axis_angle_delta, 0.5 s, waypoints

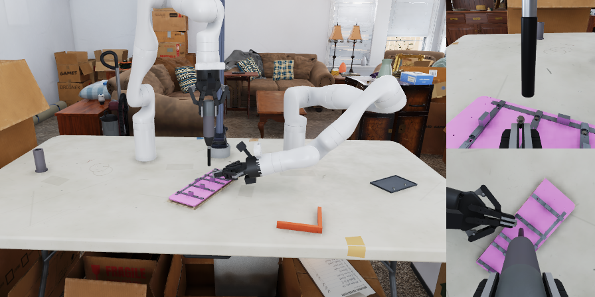R 401 -13 309, -1 0 -100, 20 -98 0, 38. L 412 25 83, -9 -96 -26, -100 9 0, 2. Camera 1581 91 585, -94 -4 -33, -5 100 0

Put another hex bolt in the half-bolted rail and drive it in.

right position: 0.0 0.0 0.1; gripper: 2.8
left position: 0.0 -1.0 -0.1; rotation: 0.30 -0.25 0.92 0.5; gripper: 0.2
